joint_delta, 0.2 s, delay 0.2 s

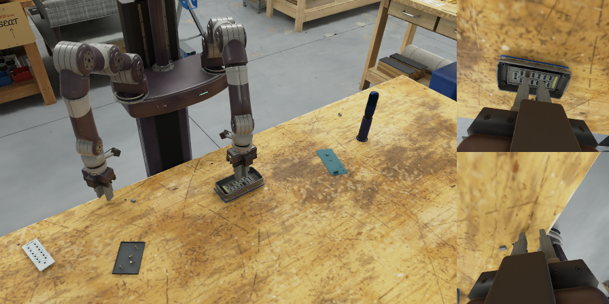R joints 45 52 -1 126 2 2 8, 289 -412 796, 0 0 -100, -81 -58 0, 28. L joints -21 50 13 83 0 33 21, 488 25 825, 0 0 -100, 0 -100 0, 19. Torso joints 695. Base. Camera 1296 -536 1767, -65 41 -65, 53 84 0

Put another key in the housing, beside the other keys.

R362500505508451492682500 L499499500501500500501500 B500500500
